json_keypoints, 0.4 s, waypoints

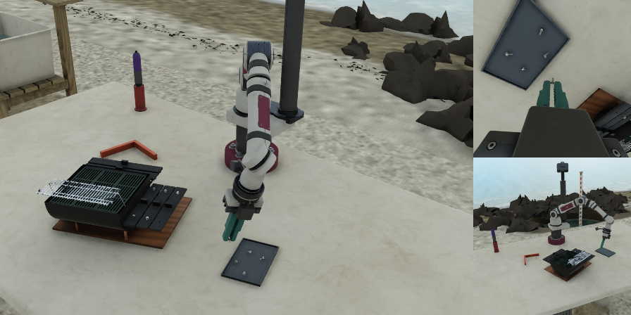R 397 247 60, 3 -30 -95, 80 -57 20, 6. Camera 1178 902 839, -68 -55 -49, -64 77 1
{"arm": {"points": [393.8, 282.7, 174.4, 386.5, 254.4, 57.3, 407.6, 239.3, 62.6]}}

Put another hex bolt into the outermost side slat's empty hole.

{"arm": {"points": [404.8, 267.8, 173.8, 411.5, 196.7, 76.4, 437.0, 193.9, 83.8]}}
